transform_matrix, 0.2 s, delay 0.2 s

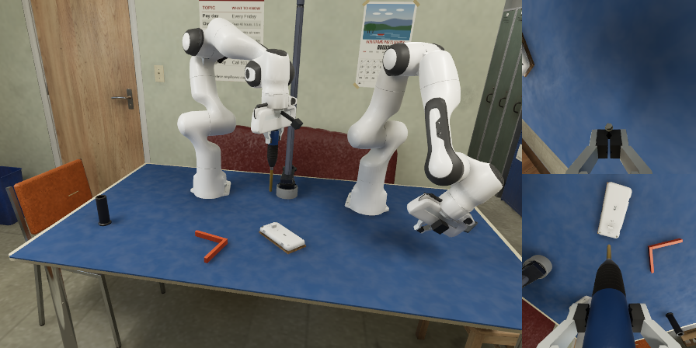R 349 -26 367, 0 0 -100, 87 -50 0, 37. L 407 484 111, -19 -55 -81, -25 83 -51, 2. Camera 1489 128 681, -92 -16 -36, -18 98 2
right matrix: 0.497 0.868 0.002 0.349 0.868 -0.497 -0.002 -0.026 0.000 0.003 -1.000 0.367; gripper: 0.037
left matrix: -0.950 -0.250 -0.185 0.407 -0.109 0.826 -0.553 0.484 0.291 -0.506 -0.812 0.111; gripper: 0.002

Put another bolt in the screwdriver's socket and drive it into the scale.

right matrix: 0.497 0.868 0.002 0.350 0.868 -0.497 -0.001 -0.026 0.000 0.002 -1.000 0.368; gripper: 0.027
left matrix: -0.849 -0.489 -0.201 0.436 -0.229 0.683 -0.694 0.393 0.477 -0.543 -0.691 0.115; gripper: 0.003
